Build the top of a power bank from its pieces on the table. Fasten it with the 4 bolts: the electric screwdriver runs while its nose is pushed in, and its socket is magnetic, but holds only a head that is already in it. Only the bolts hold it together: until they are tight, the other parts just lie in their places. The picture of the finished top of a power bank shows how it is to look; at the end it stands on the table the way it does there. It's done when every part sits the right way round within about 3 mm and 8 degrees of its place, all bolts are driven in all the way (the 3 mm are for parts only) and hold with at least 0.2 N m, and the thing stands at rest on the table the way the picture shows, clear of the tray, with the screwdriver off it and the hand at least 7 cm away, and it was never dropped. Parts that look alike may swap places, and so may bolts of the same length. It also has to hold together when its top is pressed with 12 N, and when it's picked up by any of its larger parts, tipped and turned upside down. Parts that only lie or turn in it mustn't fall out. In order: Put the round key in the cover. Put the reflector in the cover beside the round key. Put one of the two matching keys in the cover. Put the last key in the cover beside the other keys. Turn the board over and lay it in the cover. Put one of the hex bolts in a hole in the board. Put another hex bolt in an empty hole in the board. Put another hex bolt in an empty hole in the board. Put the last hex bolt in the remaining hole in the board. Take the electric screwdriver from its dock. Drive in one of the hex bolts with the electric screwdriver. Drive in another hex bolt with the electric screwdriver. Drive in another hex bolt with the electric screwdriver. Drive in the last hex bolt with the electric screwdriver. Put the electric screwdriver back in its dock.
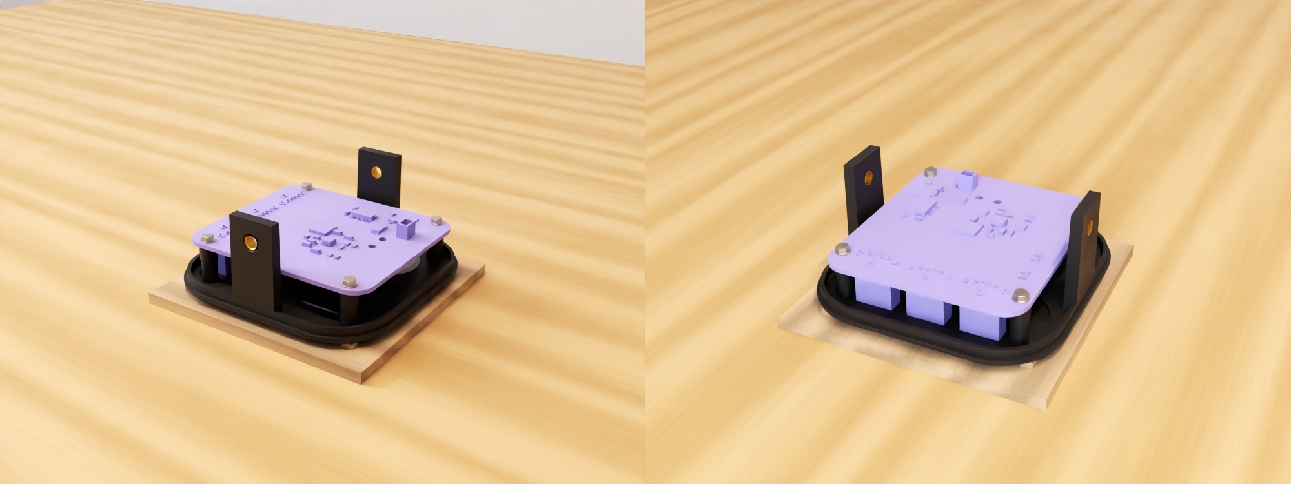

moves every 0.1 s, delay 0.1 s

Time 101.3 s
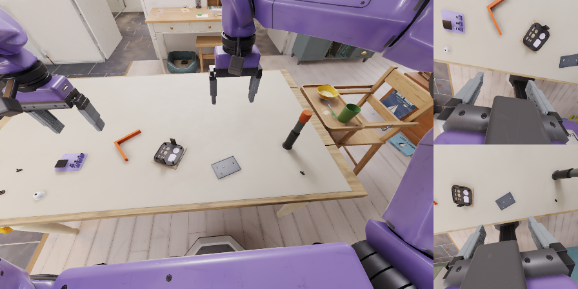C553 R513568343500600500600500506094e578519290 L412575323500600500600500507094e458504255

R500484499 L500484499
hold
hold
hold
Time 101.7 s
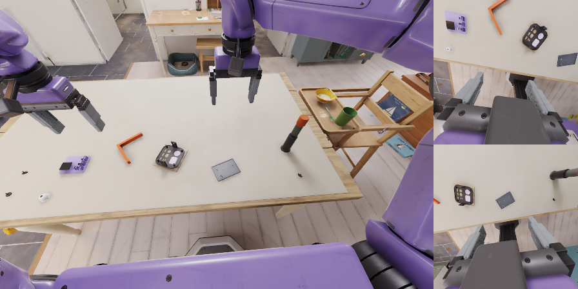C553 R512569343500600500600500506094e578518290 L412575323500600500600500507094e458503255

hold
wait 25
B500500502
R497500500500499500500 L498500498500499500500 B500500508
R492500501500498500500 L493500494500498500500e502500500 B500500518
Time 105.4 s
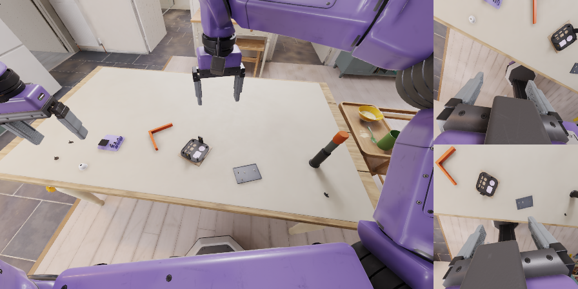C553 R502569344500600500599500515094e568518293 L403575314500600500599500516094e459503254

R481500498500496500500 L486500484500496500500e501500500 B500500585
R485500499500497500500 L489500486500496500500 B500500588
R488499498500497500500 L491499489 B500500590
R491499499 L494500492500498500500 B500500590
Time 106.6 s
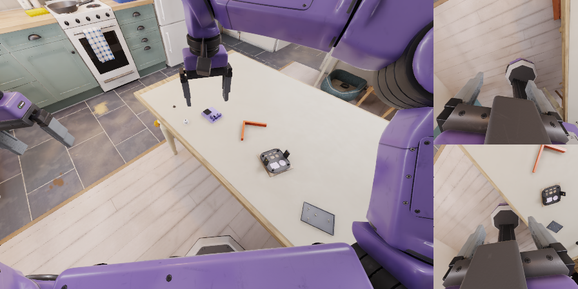C553 R495569343499600500598501520094e564519295 L399575309500600500598500521094e460504254

R520500501500505500500 L515500516500505500500e499500501 B500500544
R522500500500505500500 L517500518500505500500 B500500534
R525500500500506500500 L519500520500506500500 B500500525
R527500499500506500500 L521499521500506500500e497499501 B500500515
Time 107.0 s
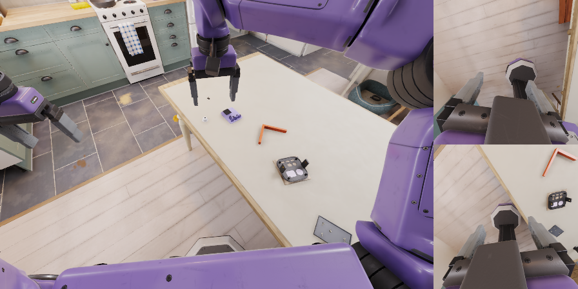C553 R501569344499600500599501516094e568519294 L403575314500600500599500517094e460504255

R528500499500506500500 L522500521500506500500 B503500506
R527499499500506500500 L521500520500506500500 B513500500
R523500500500505500500 L519500518500505500500e497500501 B528500499
R517501503499504500500 L514501517500504500500 B544500499
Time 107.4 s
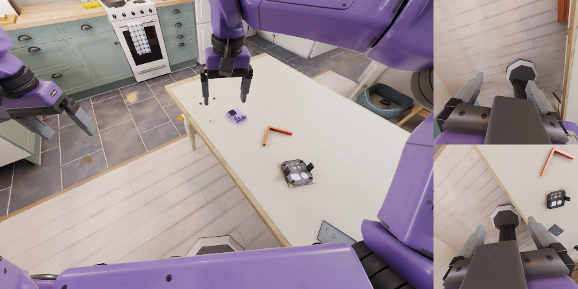C552 R509568344499600501600501509094e576518295 L409575321499600500599500510094e459504259

B555500499
R504503505 L503502510 B559500498
R502501501 L502501504 B556500499
B546500499
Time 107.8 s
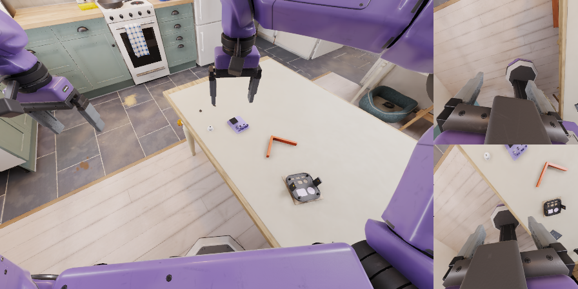C553 R513569343499600500600501506094e578518292 L412575323499600500600501507094e459504257

B531500499
hold
R501498495501501500500 L501498496500501500500 B503500495
R505497495 L504498498 B499500487
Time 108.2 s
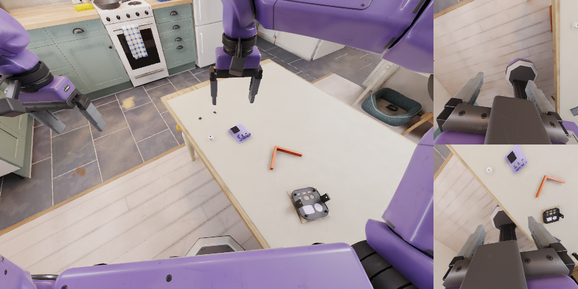C553 R513569343499600499600501506094e579518289 L412575323500600500600500507094e459504254

R511498497501503500500 L509499505500503500500 B500500475
R520501501500504500500 L516501515500504500500 B500500465
R525502501500506500500 L522501520500506500500 B500500456
R528501498500506500500 L524499520500506500500 B500500448
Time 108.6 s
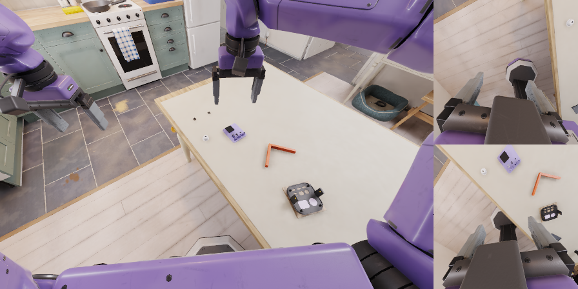C553 R516569343499600501600501504094e583518288 L415575325500600500600500505094e460504257

R527499494500506500500 L524498516500506500500 B500500439
R525498493500506500500 L522498515500506500500 B500500432
R523499495500506500500 L521500515500506500500 B500500426
R521500496500505500500 L520501514500505500500 B500500421
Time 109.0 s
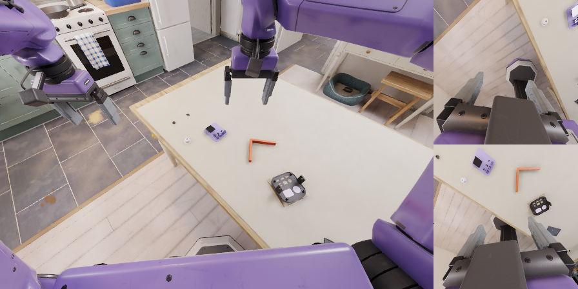C553 R523569342499600501600501497094e590519284 L422575331500600499600500498094e461505260

R519501497500504499500e512498490 L518500512501504500500 B500500416
R517500496500504499500 L516500510501504500500 B500500413
R514499496 L513499507 B500500411
R510499496500503500500 L509499505500503500500 B500500410
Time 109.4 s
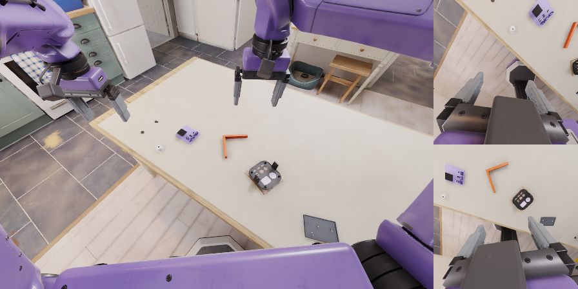C553 R529569340500600501600500493094e593518281 L427575334500600500600500494094e462506260

R506499498 L506500504 B500500410
B500500412
R500500500 L501500501 B500500414
R497500500500499500500 L497500498500499500500 B500500418
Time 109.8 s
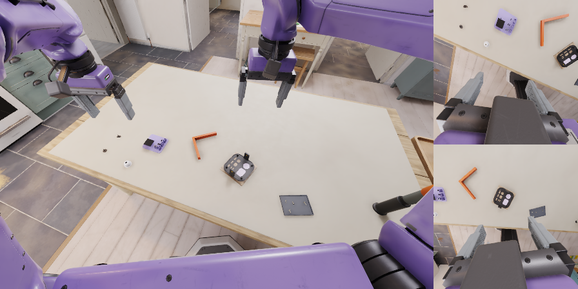C553 R531569340499600501600501491094e595518280 L429575335499600500600500492094e462506261

R494500500 L494500495 B500500423
R490500501500497500500 L490500493500497500500 B500500430
R486500502500497500500 L487500491 B500500437
R483500503500496500500 L484500490500496500500 B500500444
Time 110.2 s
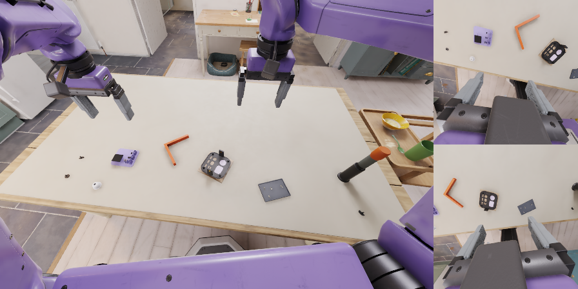C553 R529569340499600501600501492094e592518282 L427575334499600499600501493094e461506260

R481499504500496500500 L482500488500496499500 B500500452
R479500504500495500500 L481500487500495499500 B500500461
R477500504500495500500 L479500485501494500500 B500500471
R475500504500494500500 L477500483500494500500 B500500482
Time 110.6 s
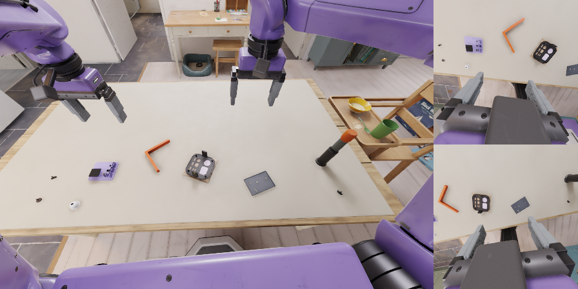C553 R525569341499600500600501496094e588518286 L423575332500600500600500497094e459505258

R473500504500494500500 L475500481500494500500e499498494 B500500492
R472500503500493500500 L476500480500494500500
R475500503500494500500 L479500482500494500500
R481500502 L485500487
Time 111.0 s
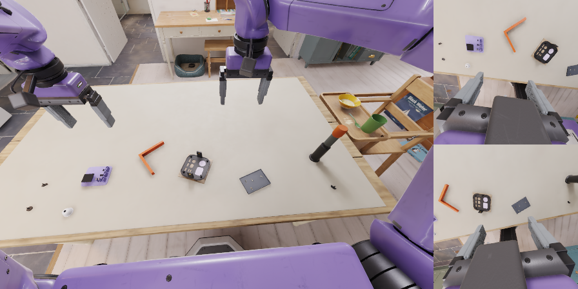C553 R518569343500600500600500502094e582518289 L416575326500600500600500503094e458504256

R489500501500497500500 L491499491500497500500
R494500500 L495499495
hold
hold
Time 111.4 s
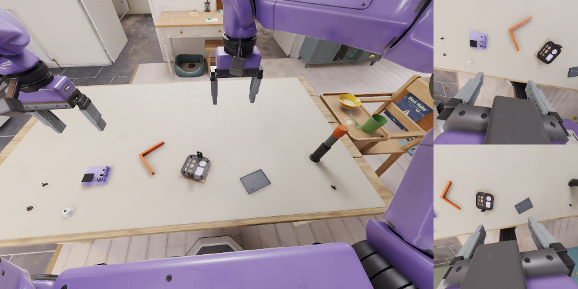C553 R513569343500600500600500506094e578518291 L413575323500600500600500507094e458503255

hold
hold
hold
hold
hold
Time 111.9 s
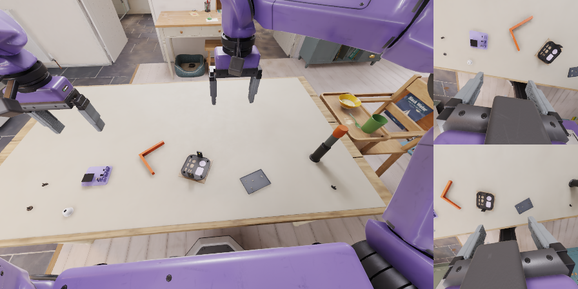C553 R513569343500600500600500506094e578518291 L412575323500600500600500507094e458503255

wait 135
L498501501500500500497
L492505504
L484511509500500500493
L472518514
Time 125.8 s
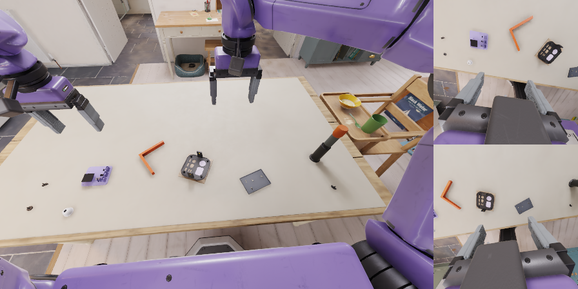C553 R512569343500600500600500506094e578518291 L411575323500600500600500507084e456503257

L462524517500500500490
L452530516
L445534512500500500491
L440537506499500500500e458513533
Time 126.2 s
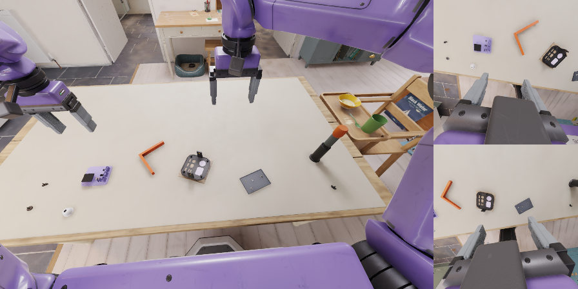C553 R513569343500600500600500506094e578518291 L402581328501600500600499507074e450504263

L438540501499500500490
L437541496
L438541491500500500491
L438540485500500500500
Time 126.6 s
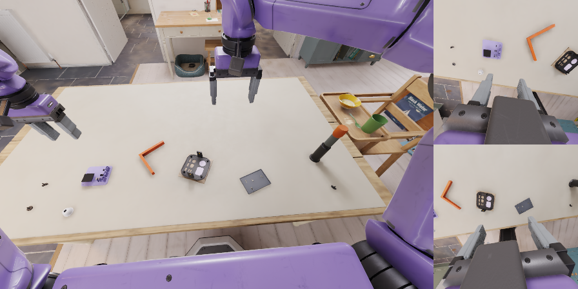C553 R513569343500600500600500506094e578518291 L385592329502600498600499507055e437508272

L439540480500500500491e456518514
L441541475
L444542472500500501491
L445541469
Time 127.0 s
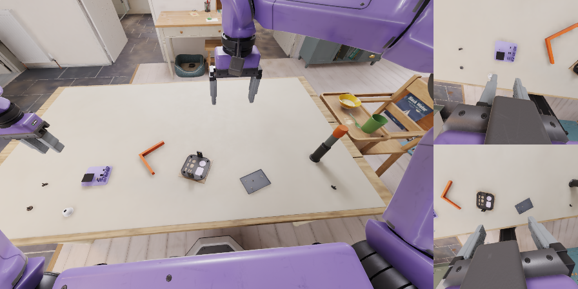C553 R513569343500600500600500506094e578518291 L367604325502600498600498507037e423513277

L446540468500500501490
L446540467
L446541466501500501494
L447541466
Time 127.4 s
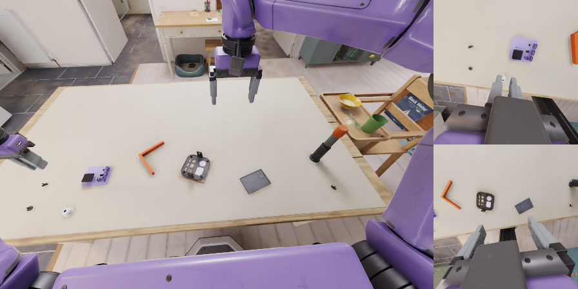C553 R513569343500600500600500506094e578518291 L351616316502600498600498507018e410519278

L448543467e458531496
L449544467501500502500
L449546468
L449546472501500502500
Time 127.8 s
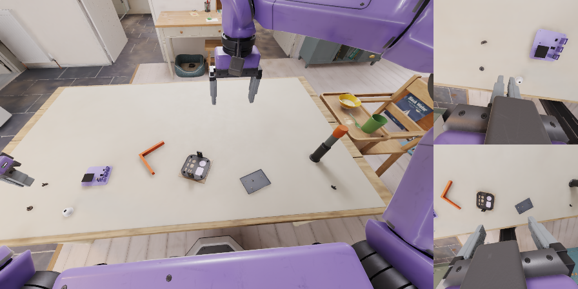C553 R513569343500600500600500506094e578518291 L335629306502600498600498507012e397528277

L451546478
L461544486
L472540492
L484534495
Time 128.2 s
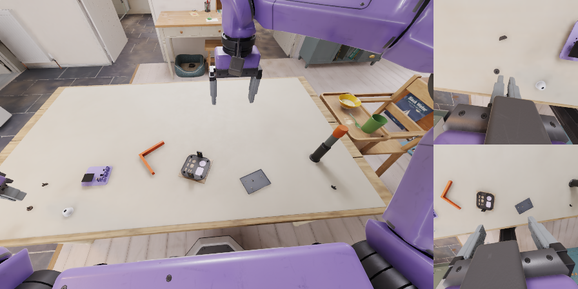C553 R513569343500600500600500506094e578518291 L320644299501600499600499507012e384544275

L492527497
L496518498
L498510499501500501500
hold
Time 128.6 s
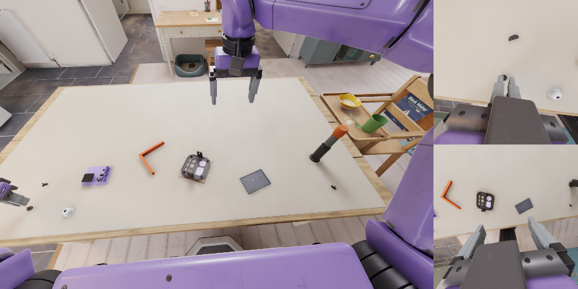C553 R513569343500600500600500506094e578518291 L317652298501600499600499507012e381550274

L500501500
hold
hold
hold
hold
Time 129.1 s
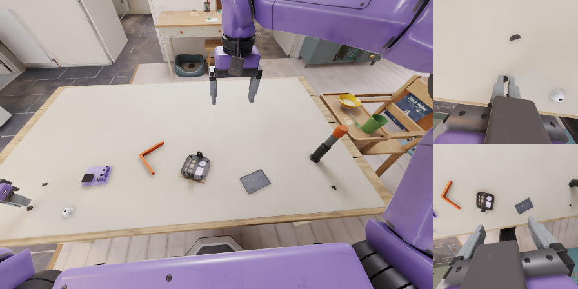C553 R513569343500600500600500506094e578518291 L317653298500600500600500507012e381550274

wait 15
L500501500
L499504499
L499506499
L499507499
L499506499
L500506499
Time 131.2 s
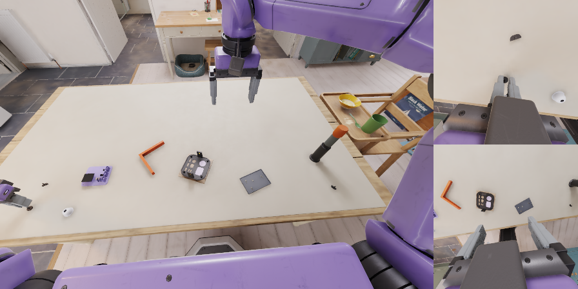C553 R513569343500600500600500506094e578518291 L317654298500600500600500507012e380551274

L500506499
L500507500
L500508501
L500508501
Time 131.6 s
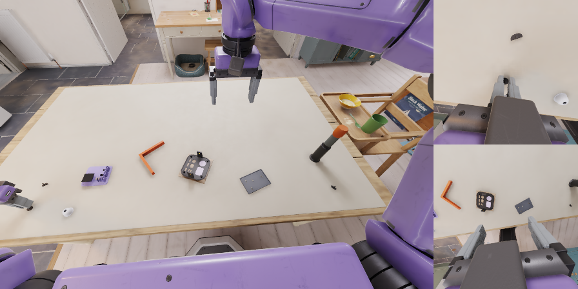C553 R513569343500600500600500506094e578518291 L316656297500600500600500507012e380553274

L500508500
L500507499
L500506500
L500505500
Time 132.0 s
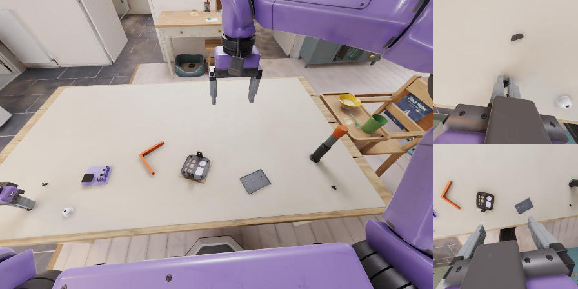C553 R513569343500600500600500506094e578518291 L316658298500600500600500507012e380554274

L500505500
L500504500
L500500500
hold
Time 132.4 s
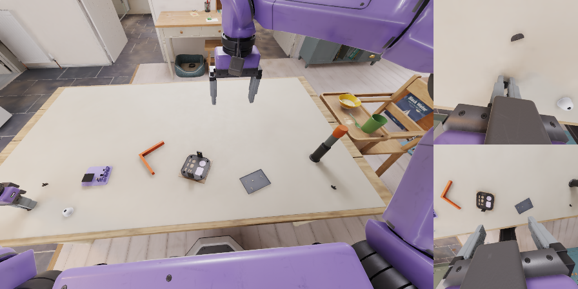C553 R512569343500600500600500506094e578518291 L316659298500600500600500506012e379555274

hold
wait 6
L500499499
L500498499
L500497499
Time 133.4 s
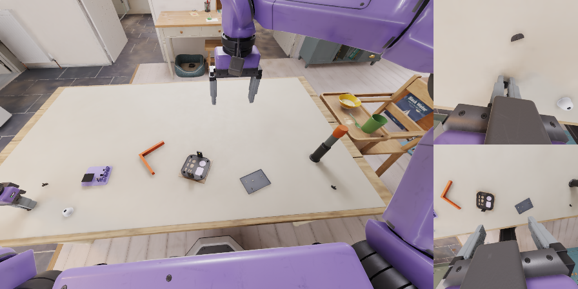C553 R513569343500600500600500506094e578518291 L316659298500600500600500507012e379555274

hold
hold
hold
L500499500500500500488
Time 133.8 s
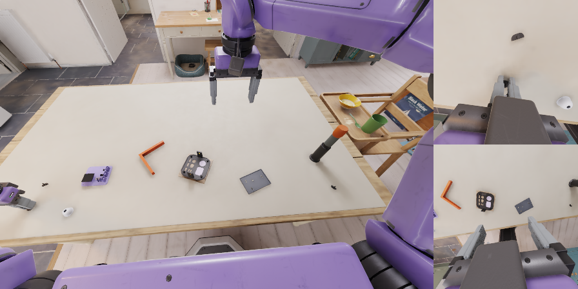C553 R513569343500600500600500506094e578518291 L316659297500600500600500507012e379554274

hold
hold
hold
hold
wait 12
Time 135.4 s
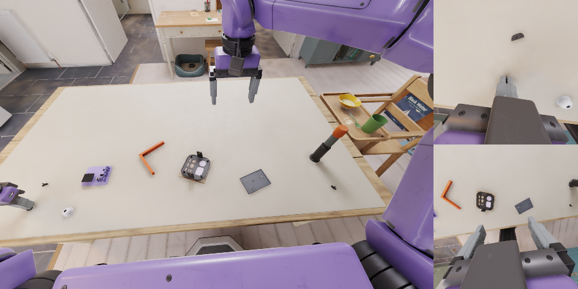C553 R513569343500600500600500506094e578518291 L316659297500600500600500507003e379554274

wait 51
L501496500
L501488500
L504478501
L510469502500502500500
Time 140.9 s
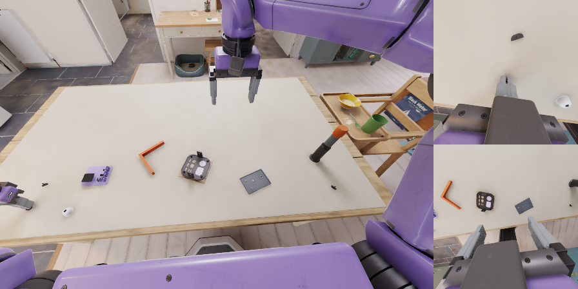C553 R513569343500600500600500506094e578518291 L317656297500600500600500507003e380552274

L523466505500506500500
L538468508500511500500
L552472511499515500500
L561476514499518500500
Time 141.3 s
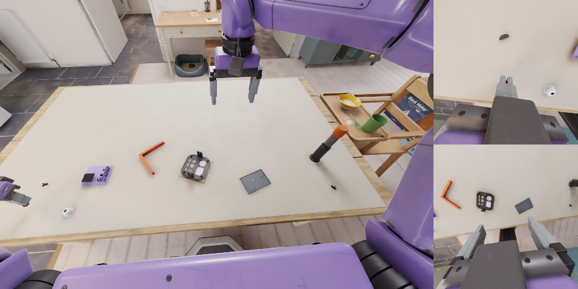C553 R513569343500600500600500506094e578518291 L325647300499600500600501498003e386540274

L567480514499519500500
L570482514499520499500e539459505
L571485513500521499500
L571486513500522499500
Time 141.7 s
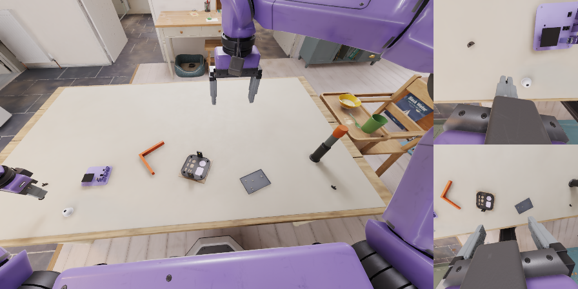C553 R513569343500600500600500506094e578518291 L345641304499600500598501479003e397527276

L571489513500523499500
L573490514499523499500
L574491515499524499500e540477501
L574492516499525500500
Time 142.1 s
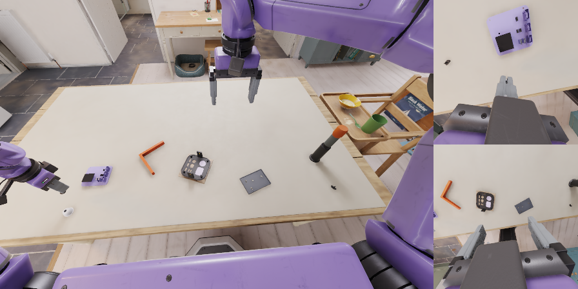C553 R513569343500600500600500506094e578518291 L363638307500600500592501460003e405520275

L573493516500525500500
L574495516500526499500
L574496517500526499500
L573497517500527499500
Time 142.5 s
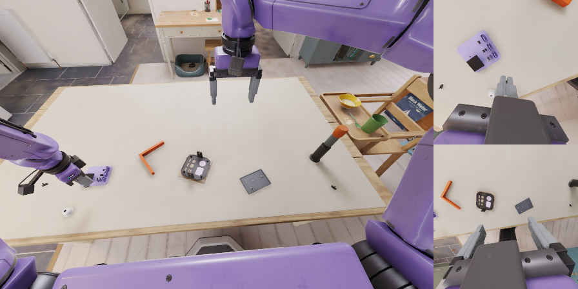C553 R512569343500600500600500506094e578518291 L384636312499600500578501438003e417514275

L573498518500528499500
L573499518500529500500e534494502
L574498519500530500500
L574497519500531500500
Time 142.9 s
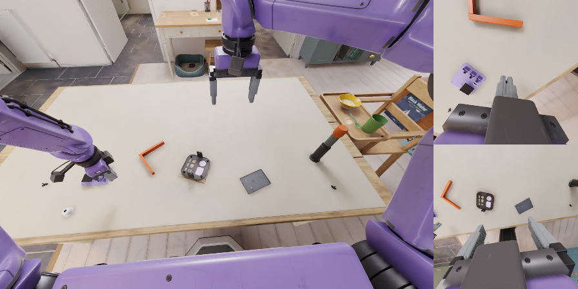C553 R513569343500600500600500506094e578518291 L409635318499600500554500416003e430511276

L573497520500532499500
L571498520500533499500
L570500521500535499500e526504507
L569501522500537499500
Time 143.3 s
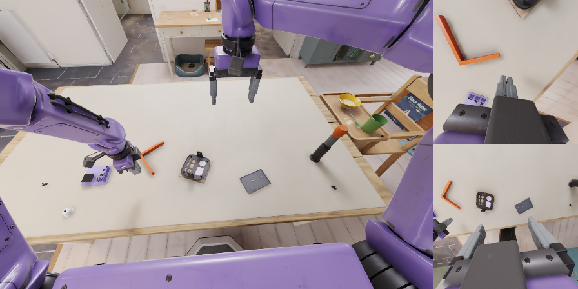C553 R513569343500600500600500506094e578518291 L430635323499600500524500403003e438511277

L570501523500540499500
L570501524500543499500
L570502525500546499500
L568503527500550499500
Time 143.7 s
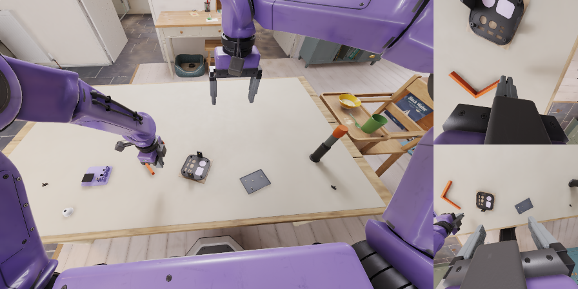C553 R512569343500600500600500506094e578518291 L450635330499600500481500402003e445514280

L565506528500554499500e514520521
L560508528500557499500
L552512527500557499500
L542517525501554499500
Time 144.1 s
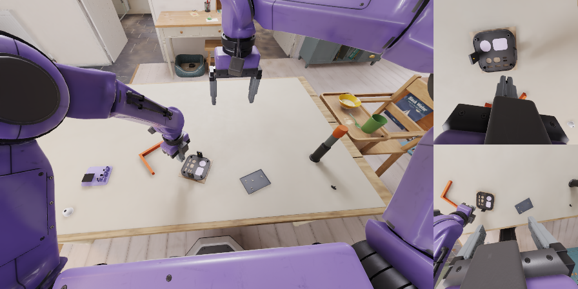C553 R512569343500600500600500506094e578518291 L468637339500600499432499427003e449520286

L529524521501545499500
L517531515501532500500
L508534508501519500500
L503532503
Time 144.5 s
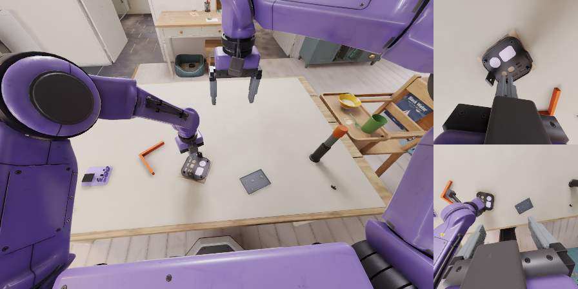C553 R513569343500600500600500506094e578518291 L476645344500600499409499460003e449529294

L500524501
hold
hold
hold
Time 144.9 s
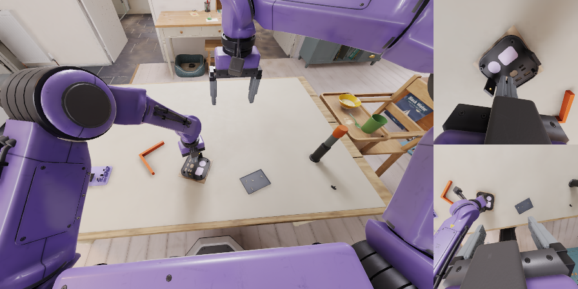C553 R513569343500600500600500506094e578518291 L476651344500600500407500462003e450533296

L500501500
hold
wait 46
L499501500
L498503500
